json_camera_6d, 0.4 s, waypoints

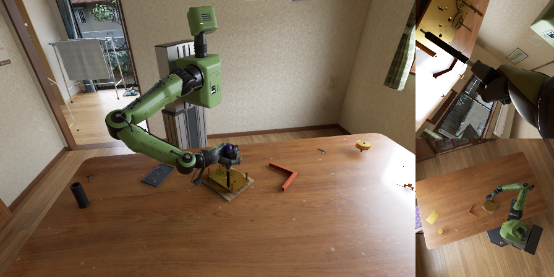R 138 72 824, 97 11 -22, 25 -47 85, 0, tips 35 63 103, 20 36 70, 5 35 69, -9 32 63. Base. Camera 1440, -6 -86 -51
{"arm": {"position": [0.138, 0.072, 0.824], "rotation": [0.013, 0.875, 0.484, 0.247, -0.472, 0.846], "gripper": 0.000, "thumb": [0.035, 0.063, 0.103], "index": [0.020, 0.036, 0.070], "middle": [0.005, 0.035, 0.069], "ring": [-0.009, 0.032, 0.063]}, "base": [0.000, 0.000, 0.000]}

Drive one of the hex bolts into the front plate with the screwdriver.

{"arm": {"position": [0.137, 0.071, 0.825], "rotation": [0.009, 0.875, 0.484, 0.248, -0.471, 0.847], "gripper": 0.000, "thumb": [0.034, 0.065, 0.102], "index": [0.022, 0.045, 0.056], "middle": [0.005, 0.043, 0.058], "ring": [-0.011, 0.043, 0.054]}, "base": [0.000, 0.000, 0.000]}
